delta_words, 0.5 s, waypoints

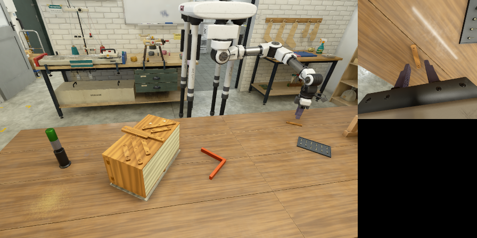R 728 552 929, 0 100 0, -42 0 -91, 36. Base. Camera 1380, 1 54 84, 100 -2 0

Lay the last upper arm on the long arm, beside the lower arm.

R down 26 away 5
